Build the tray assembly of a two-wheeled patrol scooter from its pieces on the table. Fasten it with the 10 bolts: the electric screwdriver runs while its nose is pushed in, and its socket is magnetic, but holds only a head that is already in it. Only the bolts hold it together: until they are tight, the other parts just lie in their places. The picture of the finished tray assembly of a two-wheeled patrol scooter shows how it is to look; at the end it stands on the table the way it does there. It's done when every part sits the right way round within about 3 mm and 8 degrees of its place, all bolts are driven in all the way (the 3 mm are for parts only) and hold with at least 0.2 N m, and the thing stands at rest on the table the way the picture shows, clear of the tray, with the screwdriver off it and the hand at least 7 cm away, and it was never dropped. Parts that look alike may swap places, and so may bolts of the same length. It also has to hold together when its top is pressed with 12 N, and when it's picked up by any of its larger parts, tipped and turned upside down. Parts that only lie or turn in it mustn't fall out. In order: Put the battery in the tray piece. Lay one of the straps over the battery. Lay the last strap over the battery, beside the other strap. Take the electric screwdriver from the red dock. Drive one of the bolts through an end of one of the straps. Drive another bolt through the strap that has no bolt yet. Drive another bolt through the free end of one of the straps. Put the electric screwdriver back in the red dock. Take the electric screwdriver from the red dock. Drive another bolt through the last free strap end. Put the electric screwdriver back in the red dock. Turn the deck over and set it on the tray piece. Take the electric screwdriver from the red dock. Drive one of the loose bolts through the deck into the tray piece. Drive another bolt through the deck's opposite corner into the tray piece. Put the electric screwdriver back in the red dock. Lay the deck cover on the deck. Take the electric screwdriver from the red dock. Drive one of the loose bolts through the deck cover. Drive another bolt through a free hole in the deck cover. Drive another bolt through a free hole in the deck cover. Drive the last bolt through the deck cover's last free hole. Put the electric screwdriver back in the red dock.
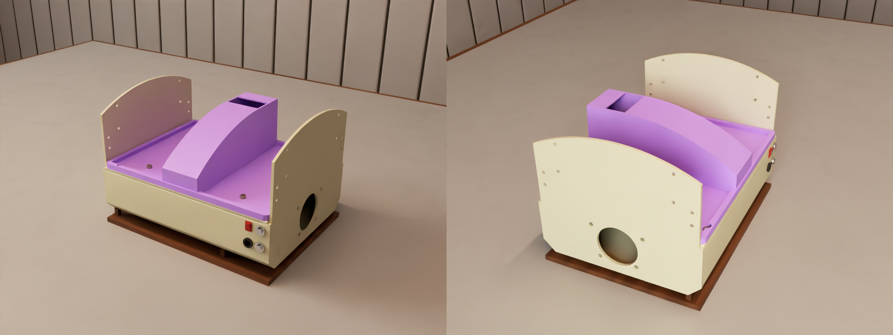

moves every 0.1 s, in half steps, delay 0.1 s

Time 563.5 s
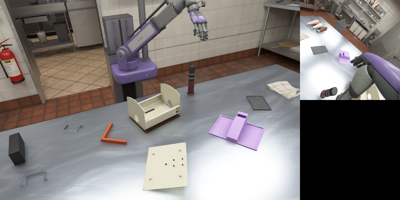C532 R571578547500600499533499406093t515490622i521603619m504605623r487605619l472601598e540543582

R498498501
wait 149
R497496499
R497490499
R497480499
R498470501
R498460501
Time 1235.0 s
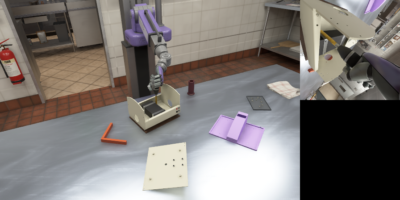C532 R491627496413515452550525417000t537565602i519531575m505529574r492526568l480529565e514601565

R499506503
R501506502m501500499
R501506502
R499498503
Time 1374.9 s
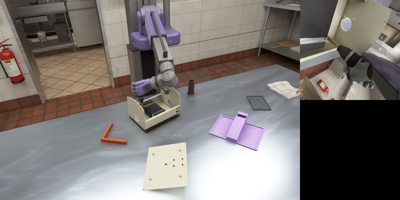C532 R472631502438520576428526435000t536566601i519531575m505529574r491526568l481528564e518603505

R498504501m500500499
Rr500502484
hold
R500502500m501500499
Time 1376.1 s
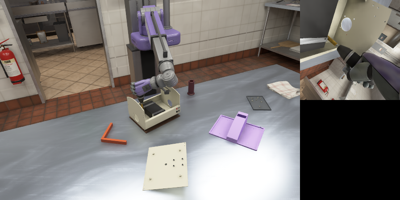C532 R472632502439520576428526435000t537565602i519531575m506529574r491526568l481528564e518603505

Rr501503485
hold
hold
hold
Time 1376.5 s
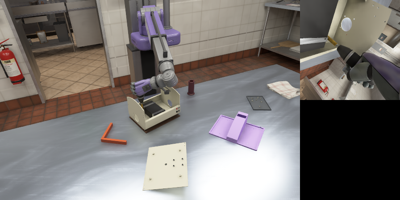C532 R472632502439520576428526435000t537565602i519531575m506529574r492526568l481528564e518603505

hold
Rr500503485l502501500
hold
Rm499500499l501501500
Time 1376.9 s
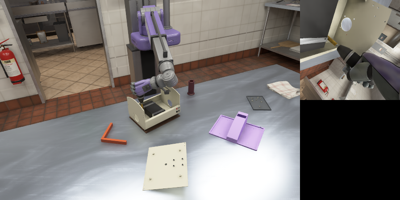C532 R472632502439520576428526435000t537565602i519531575m506529574r492526568l481528564e518603505

hold
Rl501500500
hold
hold
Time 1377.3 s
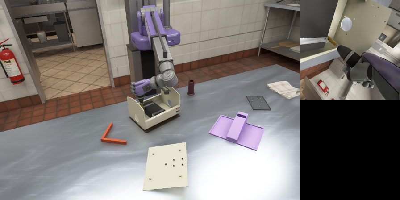C532 R472632502439520576428526435000t537565602i519531575m505529574r492526568l481528564e518603505

R500502500t497510494m501500499
R499496498
R501490497r499503485
hold
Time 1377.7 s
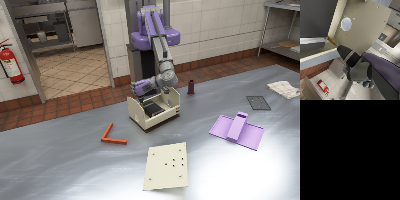C532 R472631502438520576428526435000t537565602i519531575m506529574r492526568l481528564e518603505

hold
R500496500
hold
Rt497510493
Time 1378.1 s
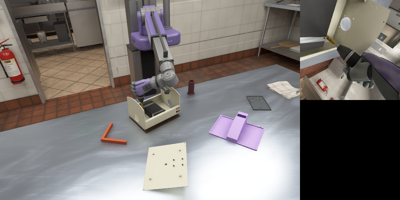C532 R473630501438518576428526436000t537565602i519531575m506529574r491526568l481528564e519603505

hold
hold
hold
hold
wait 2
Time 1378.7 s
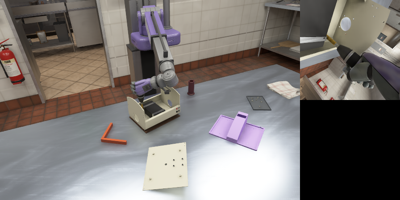C532 R473630501438518577428526436000t537565602i519531575m506529574r491526568l481528564e519603505

R499496503
R500494500r500503484
hold
R501496497
hold
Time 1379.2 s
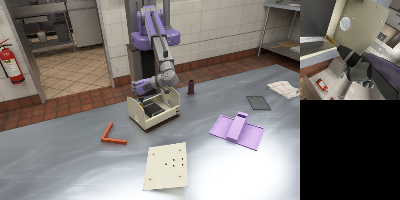C532 R473630501438518577428526436000t537565602i519531575m506529574r492526568l481528564e519603504

R500498500m499499499
hold
hold
hold
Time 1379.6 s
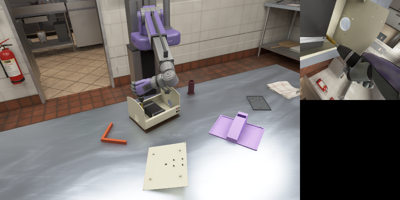C532 R473630501438518577428526436000t537565602i519531575m505528574r492526568l481528564e519603504

hold
Rm501500499
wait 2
R498500501
R498502501m500501498
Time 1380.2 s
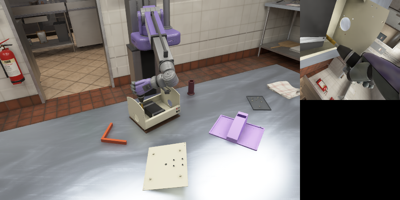C532 R473630501438518577428526436000t537565602i519531575m506528574r492526568l481528564e519603504

R500502500
R500502500
R500500500m500500499
hold
hold
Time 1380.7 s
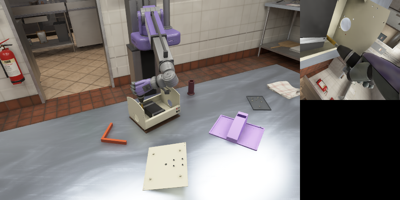C532 R473630501438518576428526436000t537565602i519531575m506529574r492526568l481528564e519603504

hold
hold
hold
hold
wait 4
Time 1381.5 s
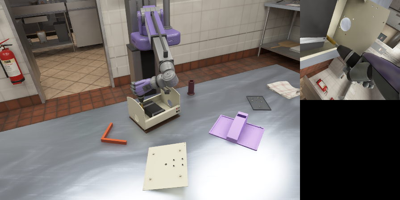C532 R473630501438518576428526436000t537565602i519531575m506529574r492526568l481528564e519603504

hold
R500496500r500502484
R500492500
R499490503
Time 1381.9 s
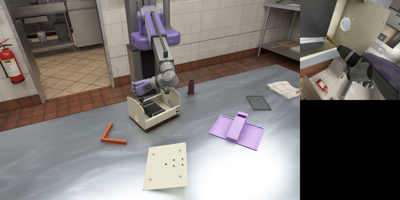C532 R473630501438518576428526436000t537565602i519531575m506529574r492526568l481528564e519603504

R500492506
R500496506
hold
hold
hold
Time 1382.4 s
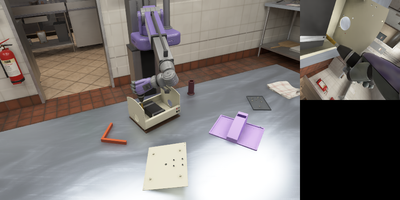C532 R473630502438518577428526436000t537565602i519531575m506529574r491526568l481528564e519602505

hold
Rr499503484
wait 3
R499498503
R499500503
R499502503
hold
R501500502i500499477
hold
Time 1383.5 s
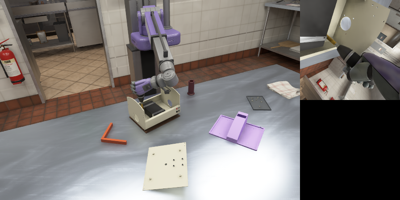C532 R473630502438519577428526436000t537565602i519531575m506529574r491526568l481528564e519603505

R499500503
hold
Rt496510494r500503484
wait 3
Rm500499500
hold
hold
Rt497510494m500500499
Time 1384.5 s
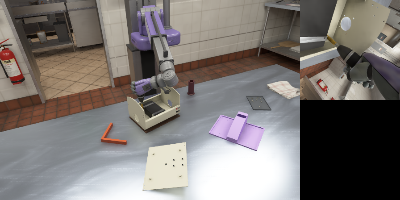C532 R473631502438519576428526436000t536565602i519531575m505528574r492526568l481528564e519603505

hold
R500498500i501499477
R500496500t498510494
R498494501
R496494499
R494496500
hold
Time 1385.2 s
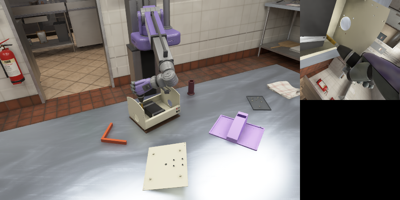C532 R472630501438519576428526436000t537565603i519531575m505528574r492526568l481528564e518603505

Rm500501498
Rt497510493
hold
hold
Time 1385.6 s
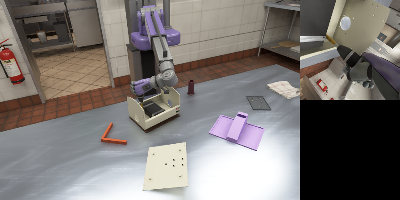C532 R472630501438519576428526436000t537565602i519531575m505529574r492526568l481528564e518603505

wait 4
R499500503
hold
R498502501m500500499
hold
R499502503
R499500503
hold
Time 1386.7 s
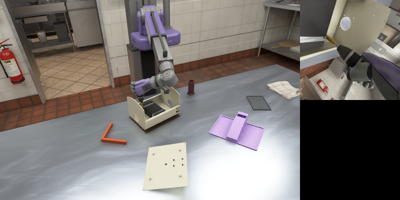C532 R472631502438519576428526435000t537565602i519531575m505529574r492526568l481528564e518603505

hold
hold
Rm501499499
hold
hold
Rm500500499
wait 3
R500496500
R500492500
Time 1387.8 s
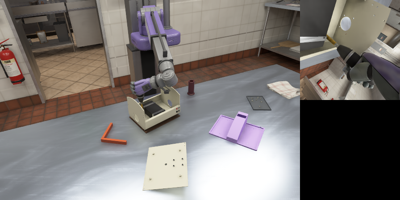C532 R472631501438519576428526435000t537565602i519531575m506529574r492526568l481528564e518603505

R500490500m499500499
R504494501
R506496500i500499477
hold
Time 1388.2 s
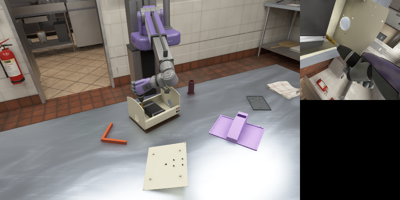C532 R473630501438518576428526436000t537565602i519531575m505529574r492526568l481528564e519602505

hold
hold
hold
Rm501501499
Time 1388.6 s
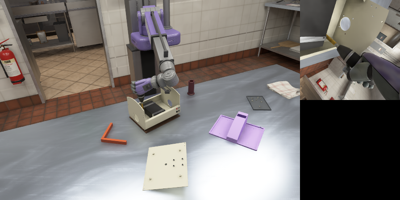C532 R473630501438518577428526436000t537565602i519531575m505529574r492526568l481528564e519603504

hold
hold
hold
hold
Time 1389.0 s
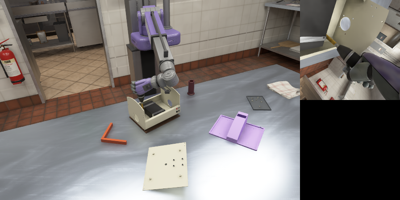C532 R473630501438518577428526436000t537565602i519531575m506529574r492526568l481528564e519603504

R499500503r499503485
R499502503
R500502500m500500498
R500500500
